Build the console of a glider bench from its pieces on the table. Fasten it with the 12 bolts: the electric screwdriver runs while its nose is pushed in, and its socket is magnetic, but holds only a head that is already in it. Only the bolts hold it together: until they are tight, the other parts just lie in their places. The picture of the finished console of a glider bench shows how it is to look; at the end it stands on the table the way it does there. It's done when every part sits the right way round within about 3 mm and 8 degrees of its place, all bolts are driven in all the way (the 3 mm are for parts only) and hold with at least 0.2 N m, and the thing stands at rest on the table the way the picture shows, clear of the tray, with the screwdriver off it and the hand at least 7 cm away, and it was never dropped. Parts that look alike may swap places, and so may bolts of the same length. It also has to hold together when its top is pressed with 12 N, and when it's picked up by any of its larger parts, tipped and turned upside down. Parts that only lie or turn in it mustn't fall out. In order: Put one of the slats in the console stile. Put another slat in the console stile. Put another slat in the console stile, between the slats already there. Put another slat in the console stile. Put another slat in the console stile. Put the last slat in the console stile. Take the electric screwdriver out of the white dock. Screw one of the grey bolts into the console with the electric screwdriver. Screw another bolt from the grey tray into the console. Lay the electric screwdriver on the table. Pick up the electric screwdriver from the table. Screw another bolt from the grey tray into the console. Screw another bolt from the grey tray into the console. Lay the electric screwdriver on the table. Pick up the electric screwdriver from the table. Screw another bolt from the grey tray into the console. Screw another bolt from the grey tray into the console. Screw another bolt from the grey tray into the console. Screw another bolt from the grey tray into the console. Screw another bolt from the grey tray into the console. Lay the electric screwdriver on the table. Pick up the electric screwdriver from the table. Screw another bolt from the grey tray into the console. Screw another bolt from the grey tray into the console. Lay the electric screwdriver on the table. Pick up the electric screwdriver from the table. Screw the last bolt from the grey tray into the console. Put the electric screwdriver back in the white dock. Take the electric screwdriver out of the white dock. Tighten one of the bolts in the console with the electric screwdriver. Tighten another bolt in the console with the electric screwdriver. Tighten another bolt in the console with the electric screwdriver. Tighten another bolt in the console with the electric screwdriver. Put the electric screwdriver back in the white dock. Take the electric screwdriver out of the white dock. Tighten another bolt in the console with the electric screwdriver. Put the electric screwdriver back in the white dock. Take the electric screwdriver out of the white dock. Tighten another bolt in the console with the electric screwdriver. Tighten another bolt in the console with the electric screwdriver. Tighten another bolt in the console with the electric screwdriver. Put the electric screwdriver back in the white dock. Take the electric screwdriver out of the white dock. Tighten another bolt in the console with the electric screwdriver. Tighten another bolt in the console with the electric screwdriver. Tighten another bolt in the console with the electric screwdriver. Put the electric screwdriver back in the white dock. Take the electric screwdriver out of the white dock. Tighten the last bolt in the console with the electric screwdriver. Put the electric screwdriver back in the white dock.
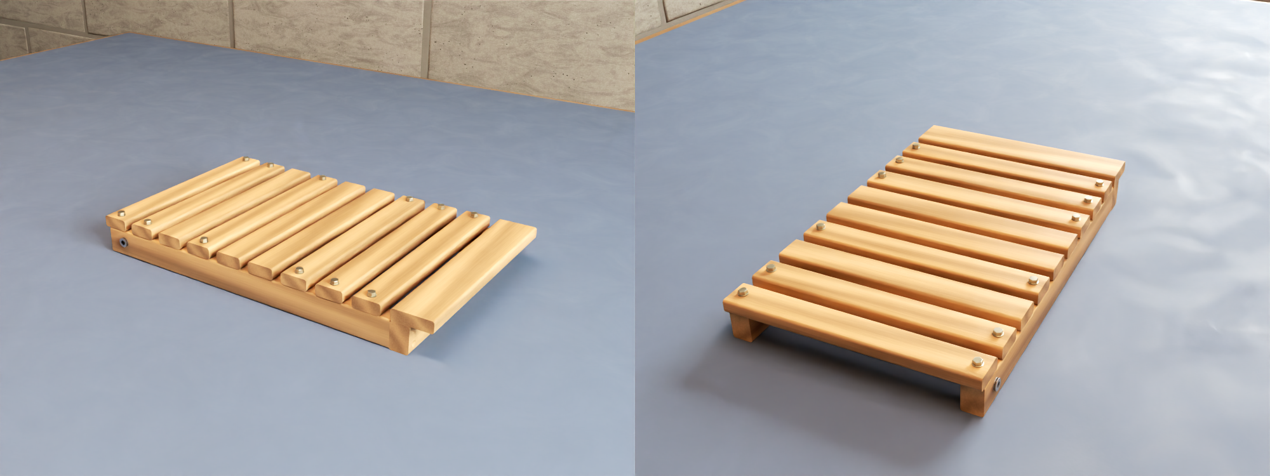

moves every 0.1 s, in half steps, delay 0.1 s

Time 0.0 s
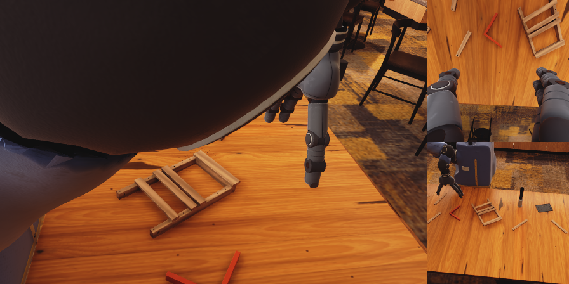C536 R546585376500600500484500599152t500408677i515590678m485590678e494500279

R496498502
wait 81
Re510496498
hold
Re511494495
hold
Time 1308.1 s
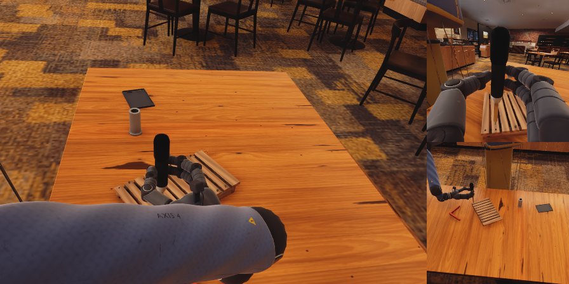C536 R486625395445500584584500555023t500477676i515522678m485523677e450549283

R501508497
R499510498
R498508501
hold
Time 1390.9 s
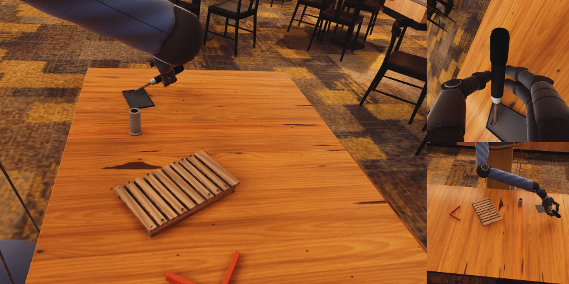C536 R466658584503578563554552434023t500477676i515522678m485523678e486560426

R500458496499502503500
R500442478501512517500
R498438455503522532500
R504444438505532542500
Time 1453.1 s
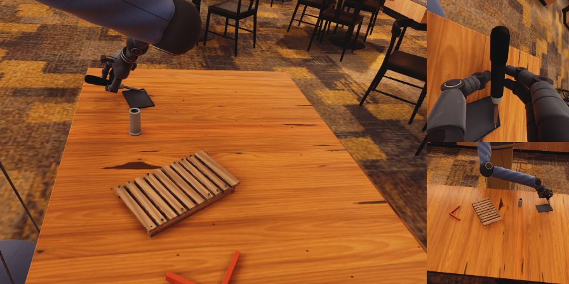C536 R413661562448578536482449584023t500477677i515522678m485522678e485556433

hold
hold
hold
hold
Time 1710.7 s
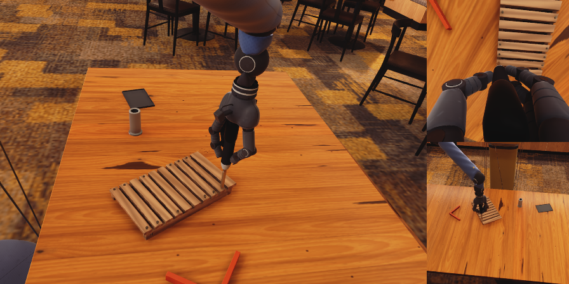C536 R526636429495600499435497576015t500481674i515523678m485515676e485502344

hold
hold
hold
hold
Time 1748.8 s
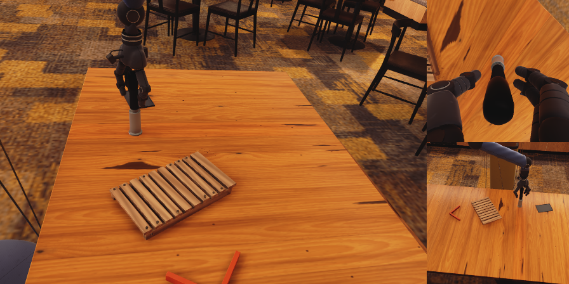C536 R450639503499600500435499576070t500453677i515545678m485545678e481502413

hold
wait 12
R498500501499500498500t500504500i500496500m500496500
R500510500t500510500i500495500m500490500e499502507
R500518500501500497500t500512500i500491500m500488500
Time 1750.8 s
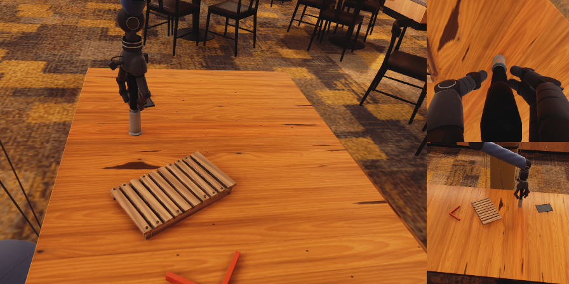C536 R451645502501600500435501576044t500467676i515534678m485533678e480505414

R498512501t500520494i500484496m500484496
R497516499t500518494i500484496m500485496
R497516499t500514496i500488498m500488498
Rt500509498i500493499m500495500
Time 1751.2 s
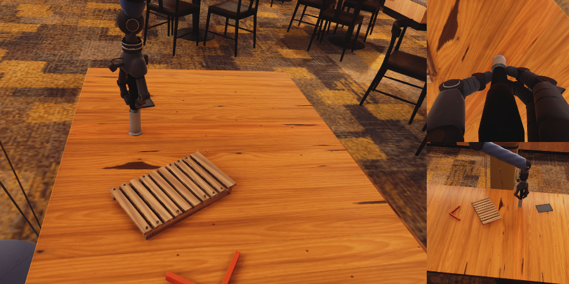C536 R451645502502600500435501576019t500480673i515523675m485518674e480505414

Rt500513496i500489498m500492499
Rt500515495i500488497m500492498
Rt500517494i500486497m500490497
Ri500485496m500489496
Rt500517493
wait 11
R496512500
R496508500
R496500500
R496490500
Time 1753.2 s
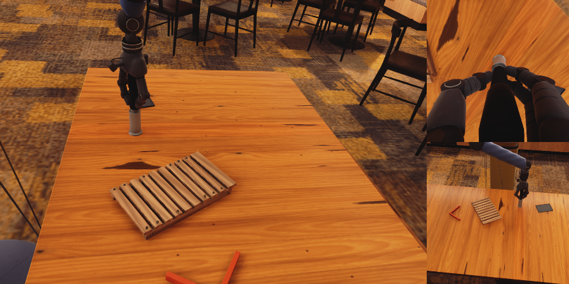C536 R451645502502600500435501576017t500480674i515522676m485517675e480505414

R496478500t500518493
R496464500i500484495
R498456501m500488496e505470496
R500458500t500519493
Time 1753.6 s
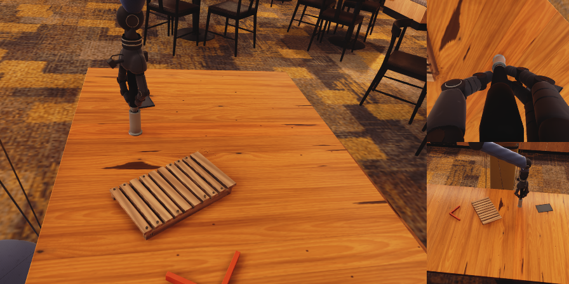C536 R451641502502600500435501576017t500481675i515523677m485517676e481503413

R499466503i500483495
R497476503t500519492
R499484503m500487495
Ri500482494
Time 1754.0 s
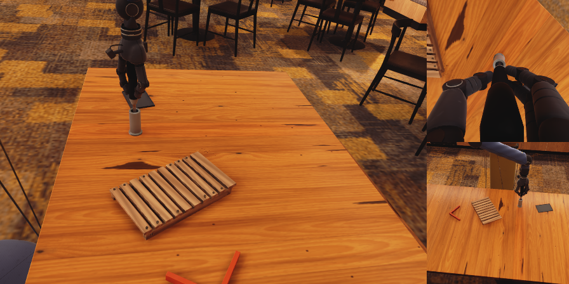C536 R451634502502600500435501576017t500481675i515523678m485517676e481498413

hold
R496496502
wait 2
R498494501
R498478501
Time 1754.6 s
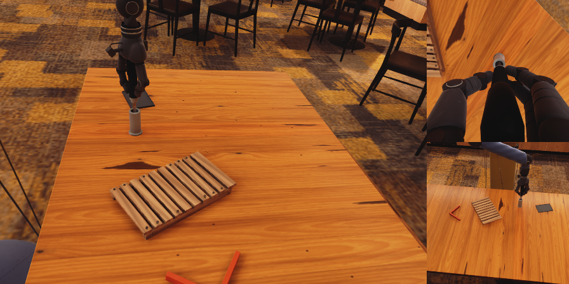C536 R451633502502600500435501576017t500481675i515523678m485517676e481497413

R498456501
R497434499
R498422496
R517430478e511450465
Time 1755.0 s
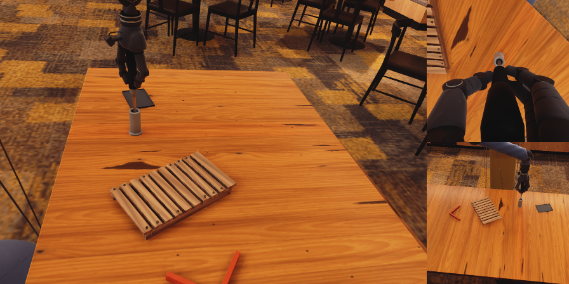C536 R451623502502600500435501576017t500481675i515523678m485517676e482492411

R536452452
R549476431
R557496419e517490412
R560504416
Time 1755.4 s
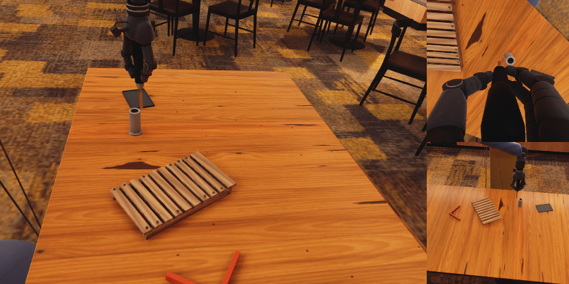C536 R461615488502600500435501576017t500481675i515523678m485517676e486483394

R559504418e512492410
R557504419
R560502420
R559504418e502494412
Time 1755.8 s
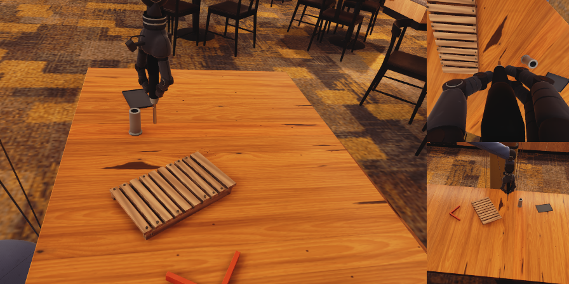C536 R473617472502600500435501576017t500481675i515523678m485517676e488482380

R560502416m500488495
R557506419497500499500
R554510423494500496500e495496443
R550518429491500493500
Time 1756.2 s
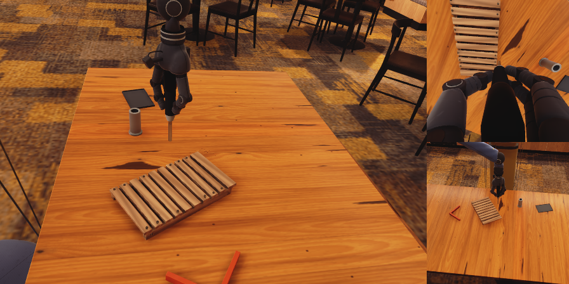C536 R488619451503600499435503576016t500481675i515523678m485517676e487480359

R547524437490500491500e498502479
R542530441486500488500
R536538446481500486500
R533540451481500486500
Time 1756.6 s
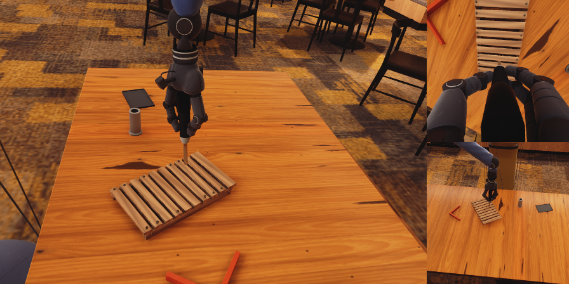C536 R497626438509599491436513575016t500481675i515523678m485517676e487481356

R530536457483500486500
R521528467486500488500e502516525
R510520483491500493500
R502508495
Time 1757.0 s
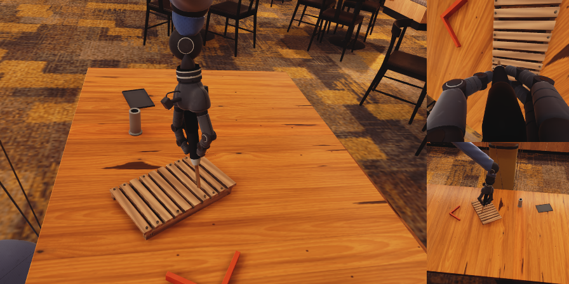C536 R504634429517597480437526573016t500481675i515523678m485517676e487484361

Ri500482493
R496496502499500498500
hold
hold
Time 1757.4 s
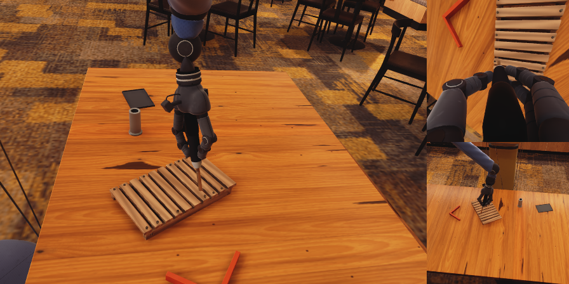C536 R504635429518596479438528573016t500481675i515523678m485517676e488485363

hold
hold
hold
hold
hold
hold
hold
hold
hold
hold
hold
hold
hold
hold
hold
hold
hold
hold
Rm500488496
hold
hold
hold
hold
hold
hold
Rm500488495
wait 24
Ri500481493
hold
hold
hold
hold
Rt500518492
hold
hold
hold
hold
hold
hold
hold
hold
hold
hold
hold
hold
hold
hold
hold
hold
hold
hold
hold
hold
hold
R502496499501500502500
R510496493
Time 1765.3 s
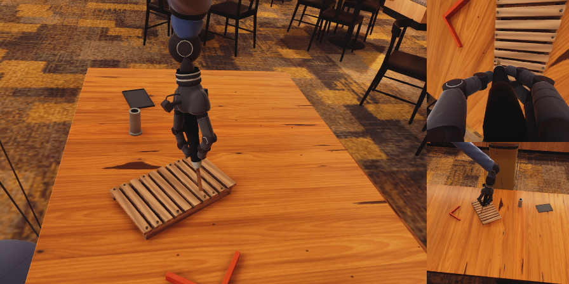C536 R505635429518596479437528573016t500481675i515523678m485517677e488485362

R513496490500500504500
R511496491
R508496494
hold
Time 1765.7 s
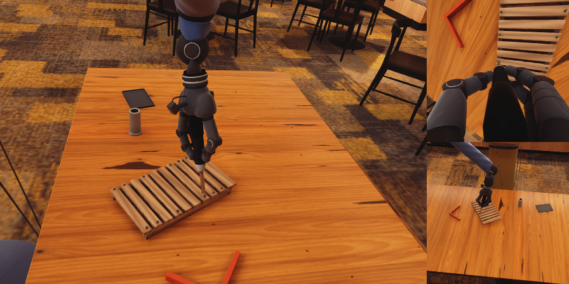C536 R508635426516596479437526573016t500481675i515523678m485517677e487486360

hold
hold
R496496502
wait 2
R497498503
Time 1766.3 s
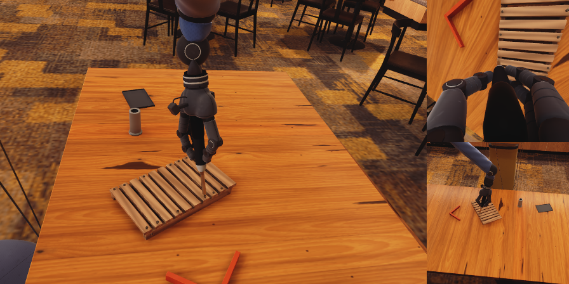C536 R508635426516596479437526573016t500481675i515523678m485517677e487486360

R497500503
R496502502
R498502501
R500500500
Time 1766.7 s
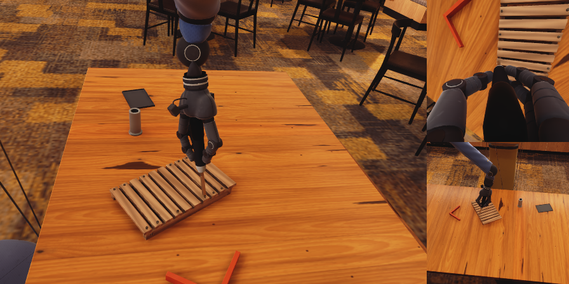C536 R508636426516596479437526573016t500481675i515523678m485517677e487486360

R501498497
R502498495
R502500495
R501498497
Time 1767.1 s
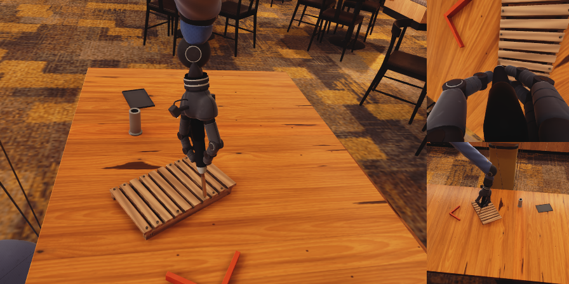C536 R508636426516596479437526573016t500481675i515523678m485517676e487487360

R501500497
R507498491507502506500e497516462
R517496480518502516500e488532405
R525496468526500521500
